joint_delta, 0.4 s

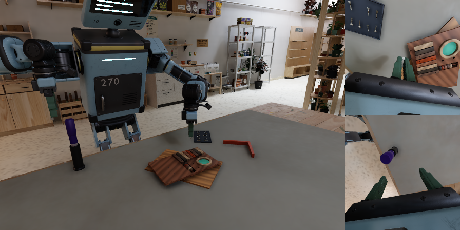R joints 118 77 -87 134 -81 96 -29, 338 -331 282, 0 0 -100, 100 -7 0, 85. L joints 69 38 -59 103 61 -99 109, 466 202 89, -1 -1 -100, 82 -58 0, 6. Torso joints 458. Base. Camera 1143 -336 472, -80 51 -31, 55 83 -3

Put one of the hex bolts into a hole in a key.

R499500499500500499500500 L557337354442286419618494 B500500500
